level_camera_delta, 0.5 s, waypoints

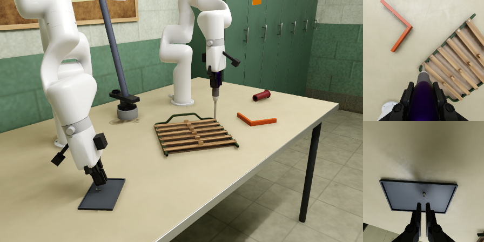R -247 458 739, 26 96 -4, 1 4 100, 8. L 143 314 1253, 5 100 -2, -54 1 -84, 36. Camera 512, -1 37 93, 100 2 0

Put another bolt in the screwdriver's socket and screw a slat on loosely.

R500500500500500500501 L500499500500499500464
